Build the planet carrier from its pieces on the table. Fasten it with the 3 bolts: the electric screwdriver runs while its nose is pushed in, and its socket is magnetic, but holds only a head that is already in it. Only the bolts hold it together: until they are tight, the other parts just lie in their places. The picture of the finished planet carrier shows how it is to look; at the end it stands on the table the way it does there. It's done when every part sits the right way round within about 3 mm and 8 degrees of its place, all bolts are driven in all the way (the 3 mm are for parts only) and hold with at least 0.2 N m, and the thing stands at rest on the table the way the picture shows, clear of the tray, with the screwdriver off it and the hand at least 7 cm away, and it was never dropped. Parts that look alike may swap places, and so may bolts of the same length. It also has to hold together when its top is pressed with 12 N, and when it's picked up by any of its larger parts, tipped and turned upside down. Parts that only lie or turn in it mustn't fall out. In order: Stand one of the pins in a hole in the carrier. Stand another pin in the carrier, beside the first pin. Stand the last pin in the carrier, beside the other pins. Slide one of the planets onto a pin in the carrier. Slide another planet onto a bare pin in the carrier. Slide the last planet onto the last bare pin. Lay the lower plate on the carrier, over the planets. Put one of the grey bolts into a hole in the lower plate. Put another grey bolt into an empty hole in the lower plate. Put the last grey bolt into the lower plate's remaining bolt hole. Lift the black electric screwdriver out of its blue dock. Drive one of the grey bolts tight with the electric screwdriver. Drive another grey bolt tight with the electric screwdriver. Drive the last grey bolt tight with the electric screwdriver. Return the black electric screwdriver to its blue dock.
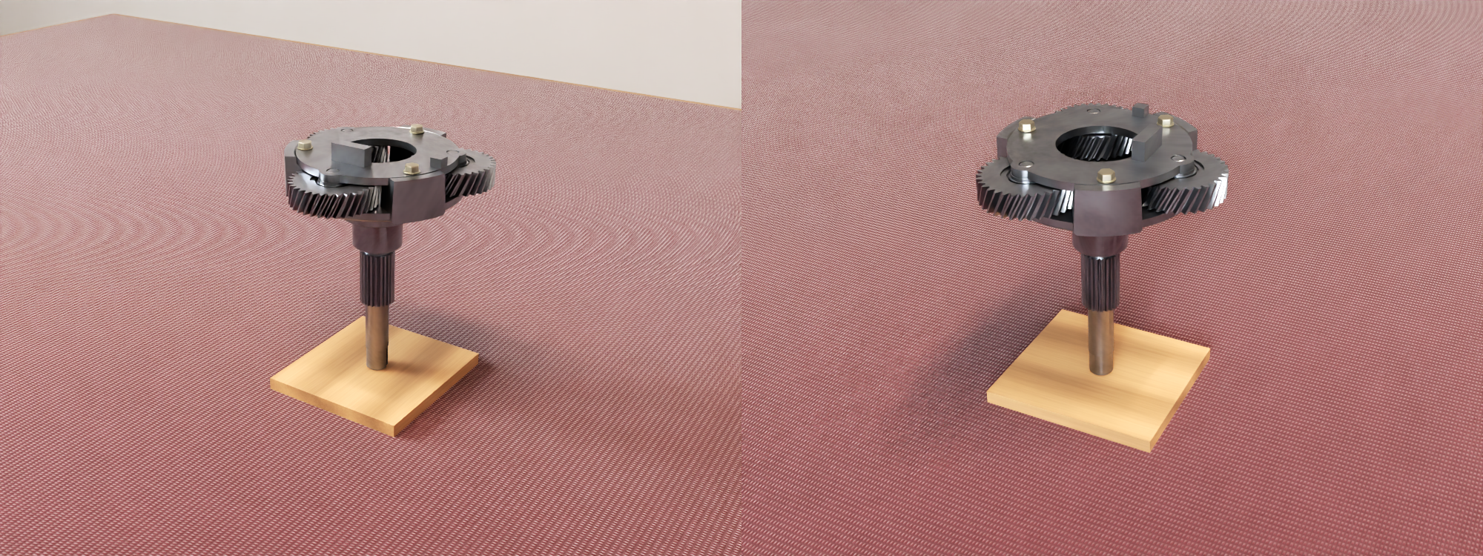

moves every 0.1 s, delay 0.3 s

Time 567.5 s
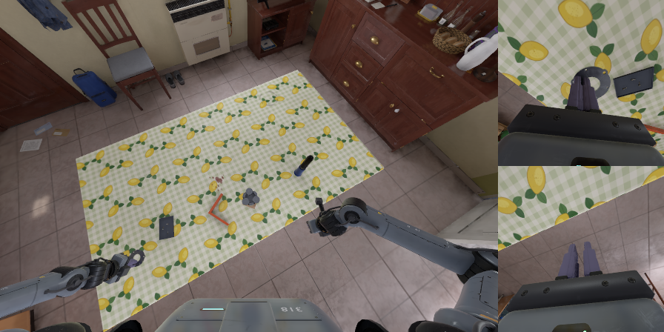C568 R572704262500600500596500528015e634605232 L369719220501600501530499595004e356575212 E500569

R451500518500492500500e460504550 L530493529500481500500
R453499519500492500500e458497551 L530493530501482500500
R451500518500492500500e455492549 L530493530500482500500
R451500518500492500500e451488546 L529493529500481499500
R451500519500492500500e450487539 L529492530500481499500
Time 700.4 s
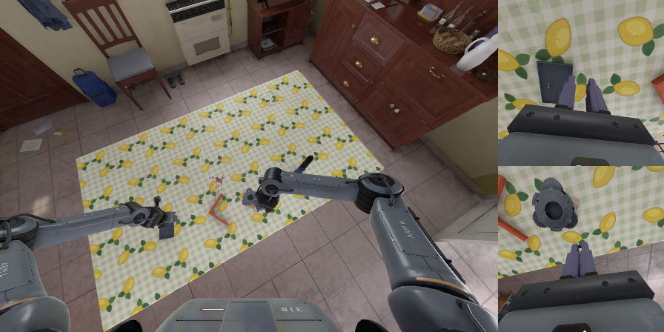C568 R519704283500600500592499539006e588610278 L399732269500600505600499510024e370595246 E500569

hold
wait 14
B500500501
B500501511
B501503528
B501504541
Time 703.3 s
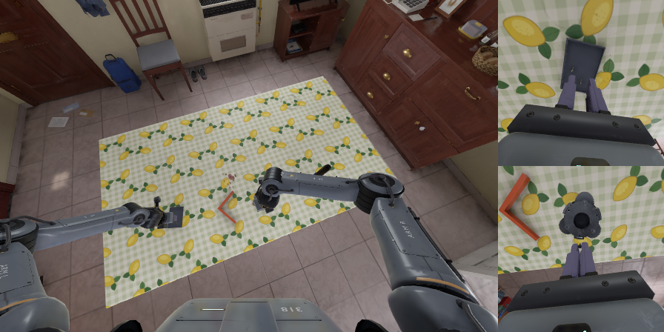C569 R522703280500600500592499538006e591609274 L401731266500600505600500509024e372594243 E500569

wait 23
R500500500500502500500 L500502500
R500500500500505500500 L500505500
R500500500500510500500 L500506500
R499500500500514500500 L500506500
R499500500500516500500e498498502 L500505500
R499500501500517500500e497494505 L500504500
R499500501500517500500 L500503500
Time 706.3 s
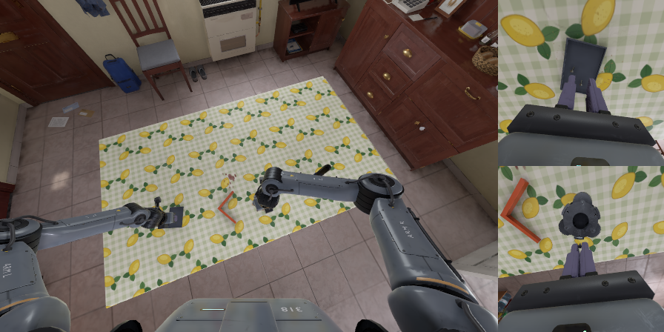C569 R522703280500600500596500528006e591610274 L401733266500600505600500509024e373596244 E500569

R498500500500518500500 L500501500
R498500500500518500500
R499500501500518500500e498498503
R499500501500518500500e497493506 L500500500
R499500501500517500500
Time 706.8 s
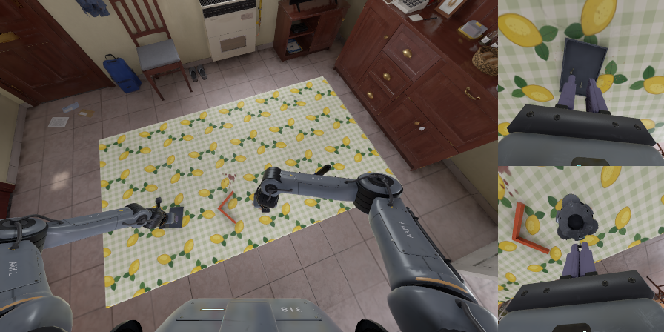C569 R521703280500600500600500498006e590609274 L401735266500600505600500509024e374597244 E500569

R498500500500517500500
R499500499500518500500
R499499501500518500500
R499500501500518500500e499498502
R499500500500518500500e497494505
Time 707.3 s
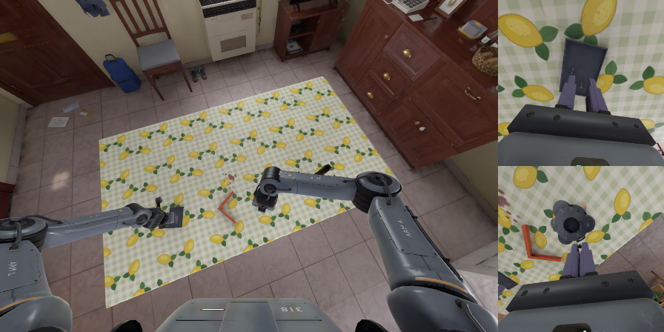C569 R520703280501600500592500461006e589609274 L401735266500600505600500509024e374597244 E500569

R499500501500517500500
R499500501500518500500
R499500500500518500500
R499500500500518500500e498497503
R499501501500517500500e497493506
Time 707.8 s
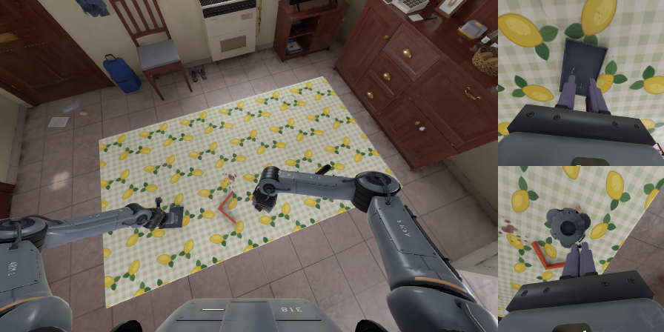C569 R520703280501600500573500432006e588609275 L401734266500600505600500509024e374597244 E500569

R498502501500516500500
R498505500499515500500
R499509499500511500500
R500512501500507500500
R500512500500503500500
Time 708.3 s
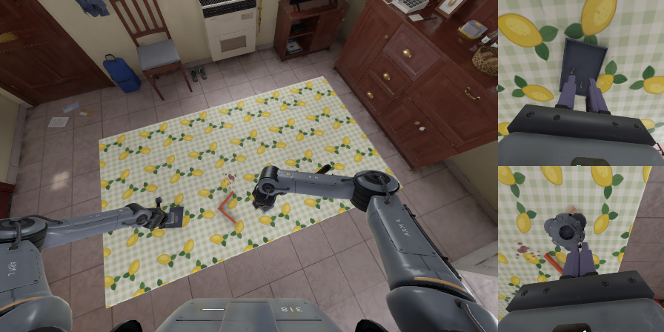C569 R519703281501600500549500413006e587608276 L401734266500600505600500509024e374597244 E500569

R500509500
hold
R500501500
hold
hold
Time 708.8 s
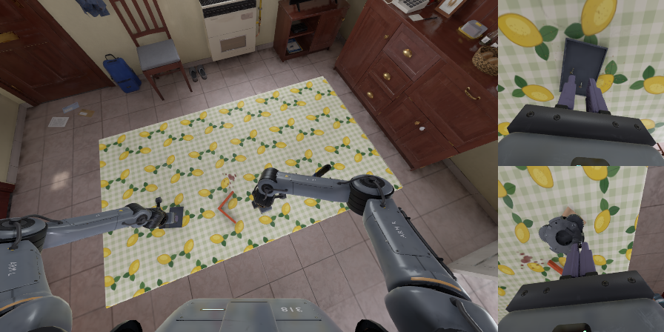C569 R519709281501600500539499408006e586612274 L401734266500600505600500509024e374597244 E500569

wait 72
R500502500501500500500
R500505500503500501500
R499507500504500501500
R499507499505500501500
R499505500
R500502500502500500500
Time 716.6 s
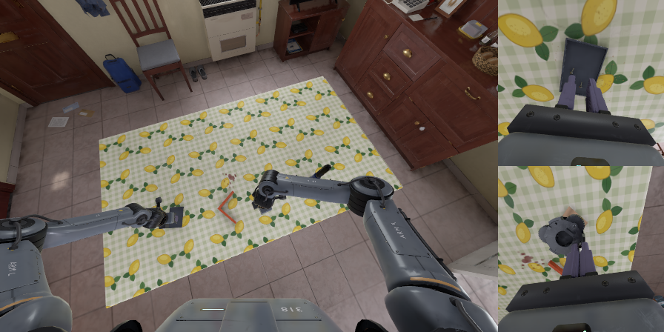C569 R519710281500600502539502408006e587612273 L401734266500600505600500509024e374597244 E500569

hold
R500500500
hold
hold
hold
hold
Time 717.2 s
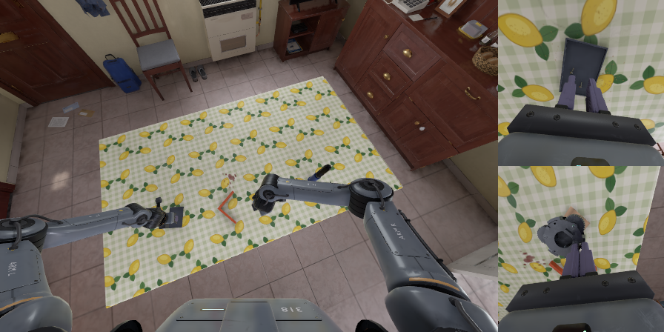C569 R519712281500600507539507408006e588613272 L401734266500600505600500509024e374597244 E500569

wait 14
R499501500
R499502500
R500502500
hold
hold
hold
hold
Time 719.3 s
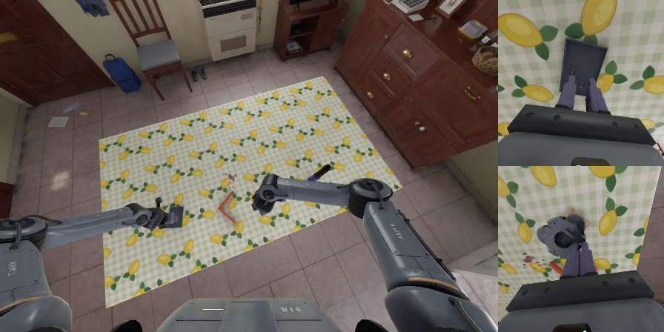C569 R519713281500600507539507408006e587614272 L401734266500600505600500509024e374597244 E500569

R499501500
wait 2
R500500499
hold
R501500499
R501500500
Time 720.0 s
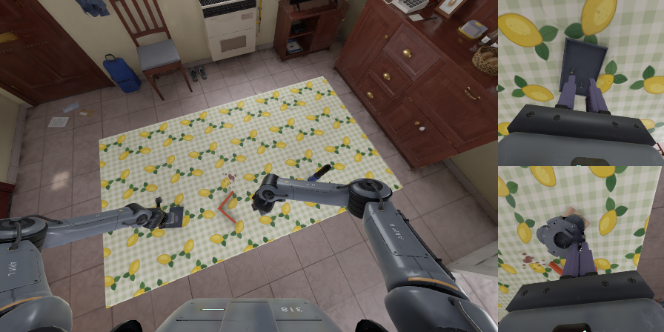C569 R518713281500600507539507408006e587614272 L401734266500600505600500509024e374597244 E500569

hold
R500500500
R500501500
hold
R499501500
hold
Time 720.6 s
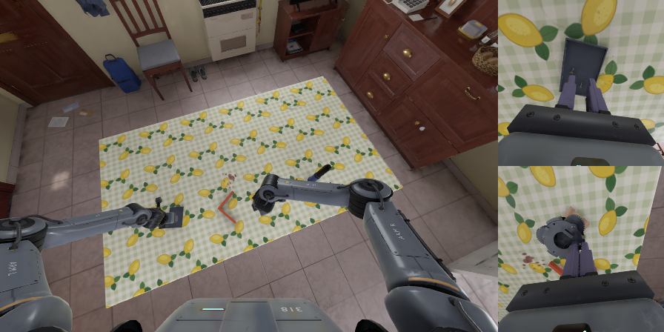C569 R519713281500600507539507408006e587614272 L401734266500600505600500509024e374597244 E500569

hold
hold
hold
hold
hold
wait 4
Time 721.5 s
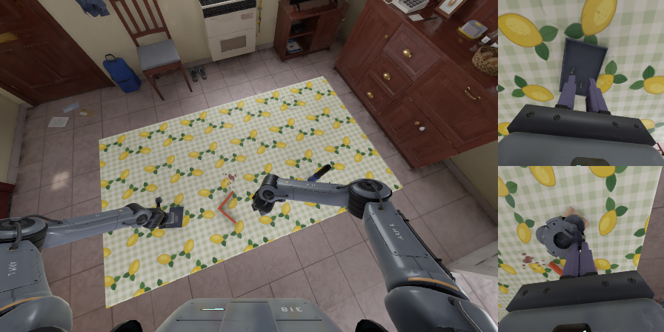C569 R518713281500600507539507408006e587614272 L401734266500600505600500509024e374597244 E500569

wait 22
R500500500500500500514
R500500500500500500505
hold
hold
hold
hold
hold
hold
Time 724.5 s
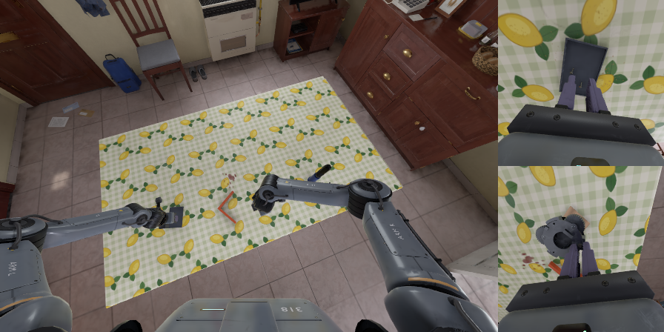C569 R518713281500600507539507408011e587614272 L401734266500600505600500509024e374597244 E500569

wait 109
L500501500500500500486
L500502500
L501505500
L502508501500501500500
L502511501
L502511500500501500500
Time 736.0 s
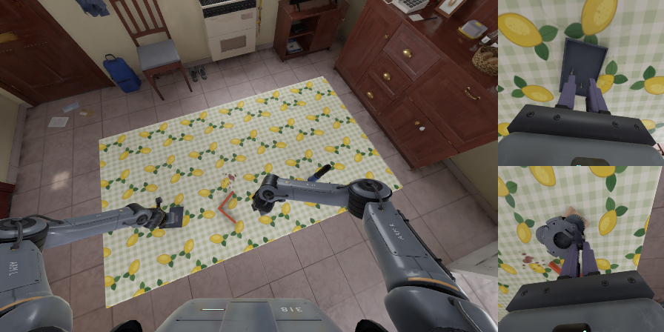C569 R518713281500600507539507408011e587614272 L401735266500600505600500509022e374597244 E500569

L501510500
L501507500
L500504500
hold
hold
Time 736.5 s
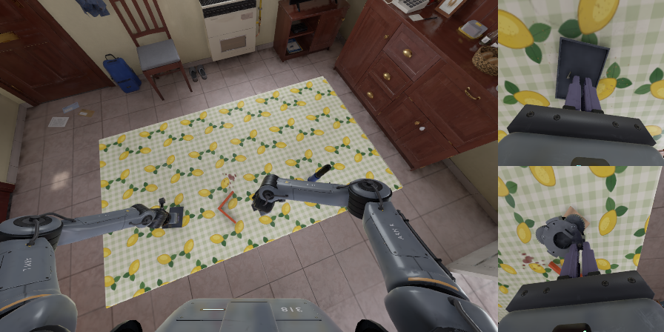C569 R518713281500600507539507408011e587614272 L402741266500600505600500508009e377601246 E500569

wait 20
L500501500
hold
L500502500
L500502500500501500491
hold
L500501500500500500500
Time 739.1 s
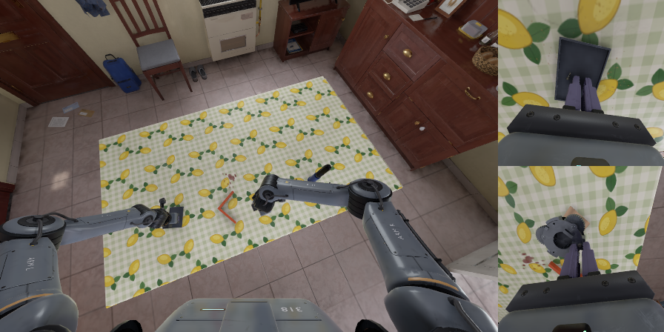C569 R518713281500600507539507408011e587614272 L402742266500600505600500508009e378602246 E500569

hold
hold
hold
hold
hold
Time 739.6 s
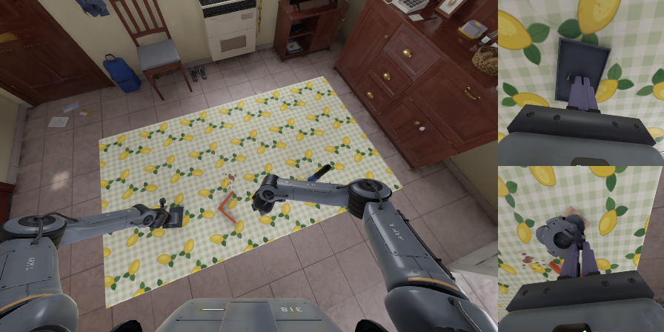C569 R518713281500600507539507408011e587614272 L402742266500600505600500507002e378602246 E500569

hold
hold
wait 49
R501496500 L501498500
R500491500 L501493500
R500484501 L502486501500499499500
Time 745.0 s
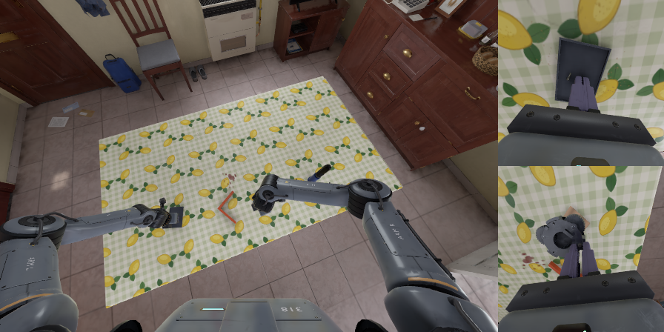C569 R518713281500600507539507408011e587614272 L402742266500600505600500507002e378602246 E500569

R499479501500499500500 L505481502499498499500
R500478501500496501500 L514479503497495497500
R500481501500492501500e506487507 L523479505495492495500
R499486502500488502500 L533481508493490493500
R498491502500484502505 L538483510492488493500
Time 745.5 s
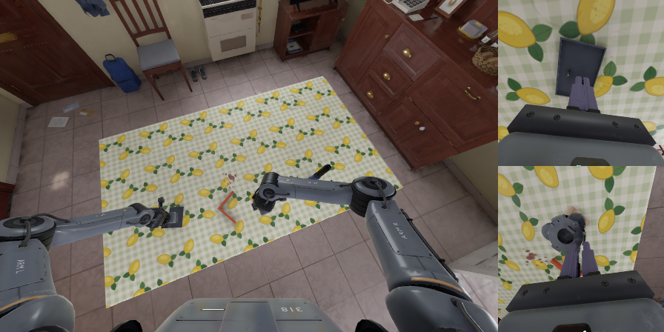C569 R518705281499600507540507409011e589611273 L404735266501600504600499510002e374597245 E500569

R499493501500482503500 L542484509491487493500e510500516
R499493502500482503500 L541484509491487493500
R499493503501482503500 L541484511491487493500
R498494503501482503500 L541484509490487493500
R499494502501482503500 L542483509489487493500
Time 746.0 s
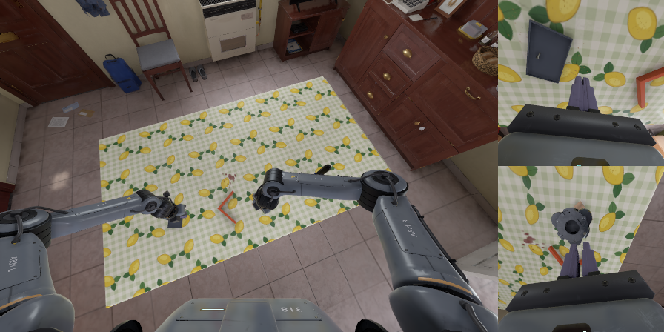C569 R518700281493600506560509421011e592606275 L421726270513599493595490530002e377596250 E500569

R498493502502482504500 L541483510489487494500
R498493502503482504500 L541483510489487495500
R499494501502482503500 L541483509488488495500e517504516
R498493502503482503500 L541483509488488495500
R498493503503482504500 L541483511488488495500
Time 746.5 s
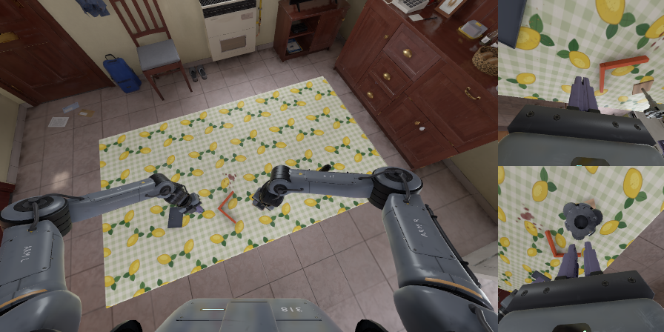C569 R517696283485599505583515447016e597602276 L444716276528594480583487555002e384598257 E500569

R499494502503482503500 L541483509487489496500
R498493502504482503500 L541483510487489496500
R498493502504483504500e507490501 L542483512487489497500
R498493502504483504500 L542483511486489497500
R498493502504482504500 L541482511486490497500
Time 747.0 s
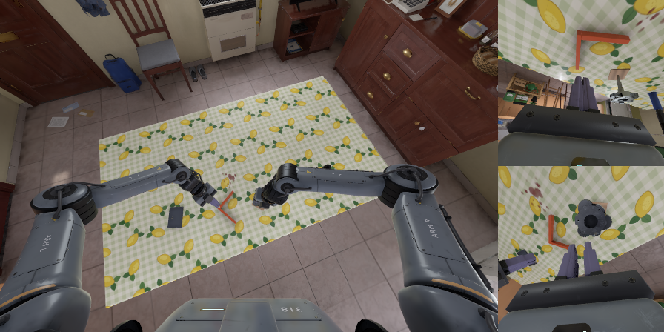C569 R516691284477597504596523483016e602597276 L470705282544583466565497576002e397602267 E500569

R498493502504483504500 L538483510486490497500
R499493502505483504500 L536484508487491498500
R498493503506483504500 L532486507488493498500
R498493502506483503500 L522490505492495499500
R498493502506483504500 L512494503496497499500
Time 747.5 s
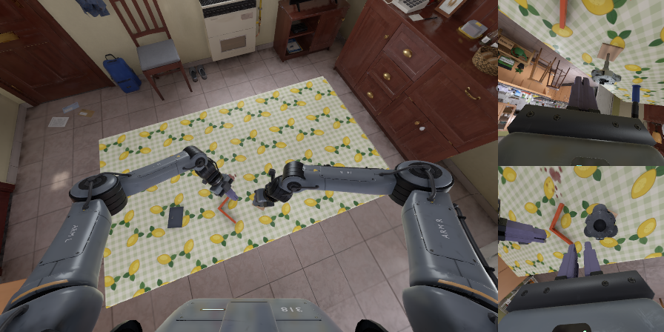C569 R515688285469595503594530514016e605593276 L490697287555571456550514585002e409606273 E500569

R498493502506483504500 L505498501498499500500
R499493502506483504500
R498493503506483504500 L500500501500500500500
R498493502507483504500
R498493502507484504500
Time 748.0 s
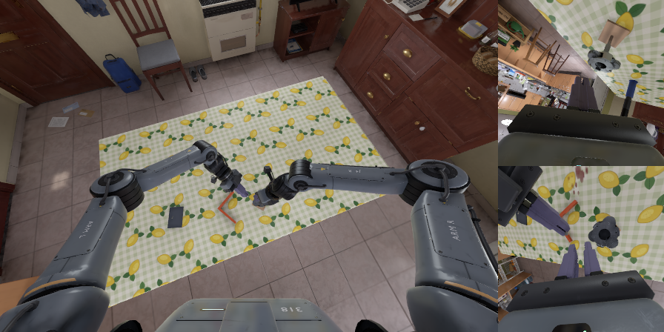C569 R514684286462592502582532548016e608590276 L501692289560564451543525586002e418607275 E500569

R498494502507484504500e504492500
R497495502507485504500
R496497502507486504500
R495503501505489503500
R493508501504494502500
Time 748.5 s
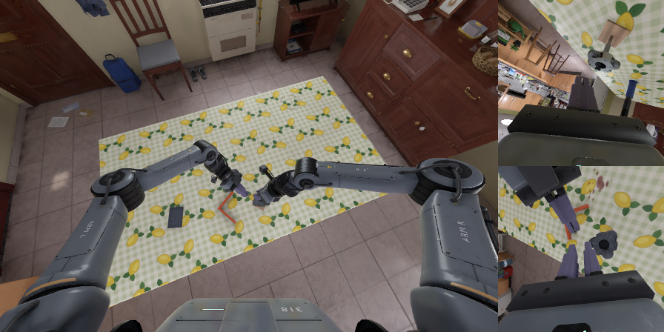C569 R513680288454589501559530575016e611586275 L501692290560564451543525586002e418607275 E500569

R493509500502497501500
R495507500
R498504500
hold
hold
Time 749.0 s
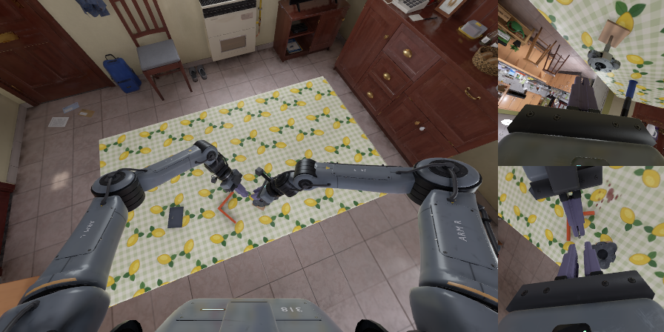C569 R509683288450587500543525587016e609588276 L501692290560564451543525586002e418607275 E500569

hold
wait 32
R499501500
R498503500
R496505500
R494508500499500501500
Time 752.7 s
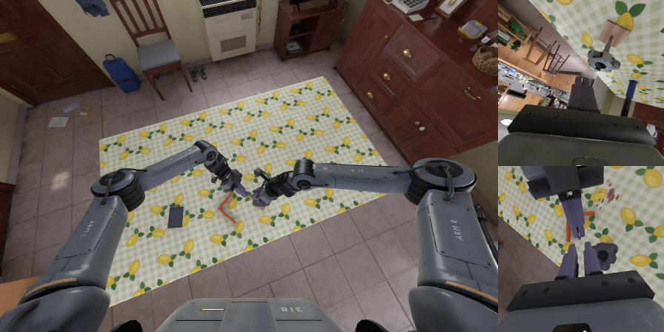C569 R509684288450587500544525587016e609588276 L501692290560564451543525586002e418607275 E500569

R493510500
R493510500
R494508500499499501500
R497506500
R499503500
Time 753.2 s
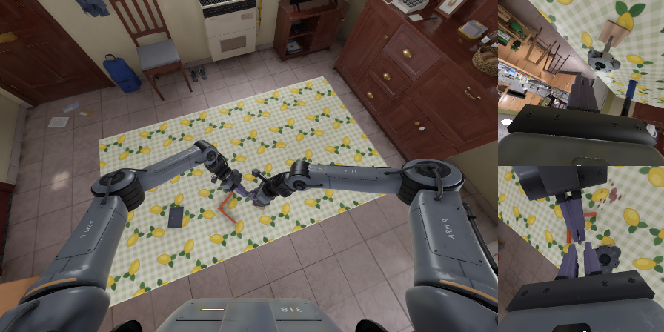C569 R506687288449586499543526586016e607591276 L501692290560564451543525586002e418607275 E500569

hold
hold
R500500500500500500484
hold
hold
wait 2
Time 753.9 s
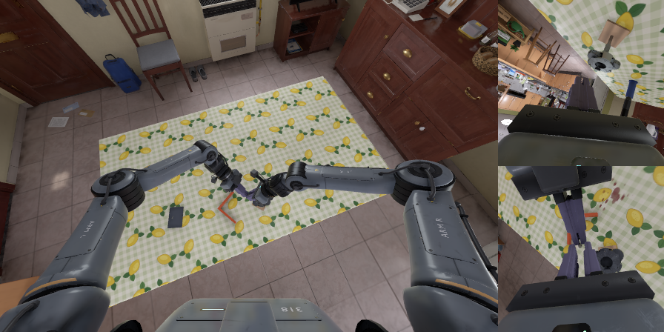C569 R505690288449586498542527586016e605593277 L501692290560564451543525586002e418607275 E500569

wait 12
L500500500500500500515
L500500500500500500508
hold
hold
hold
hold
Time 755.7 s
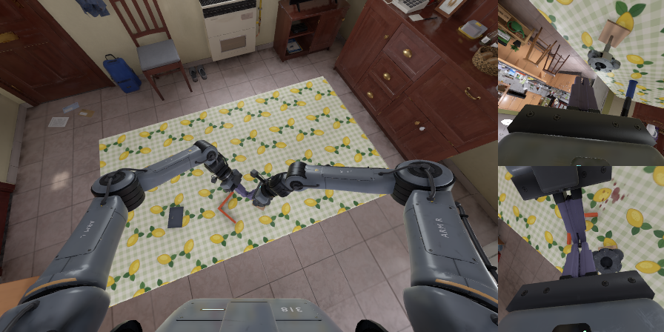C569 R505690288449586498542527586006e605593277 L501692290560564451543525586010e418607275 E500569

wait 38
R500499500
R502497500 L498498502
R504494501500501500500 L494496503
R506491501499503499500 L488495505502501500500
R507490500497505498500 L481497504505503500500e485489501
R505494501495508498500 L473503501508506500500
R503499501494511497500 L468509497511508500515
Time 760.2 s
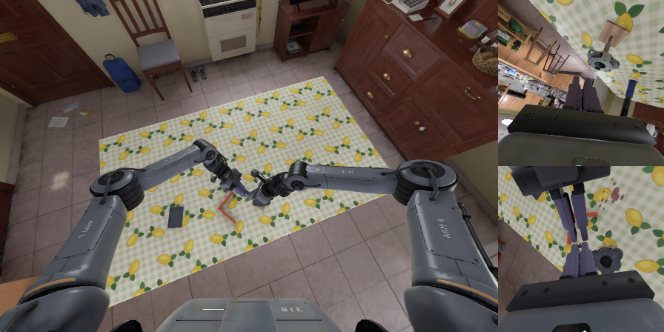C569 R506688289449586499544527586006e607591276 L499691291560564451544525586009e416606276 E500569

R501504500493514496500 L464515494513509501500
R500505500492515495500 L463517493514510501500
R500505501492516495500 L463517492514511501500
R501505502492516495500 L463517492514511501500
R501506501493516495500 L463517492514511501500
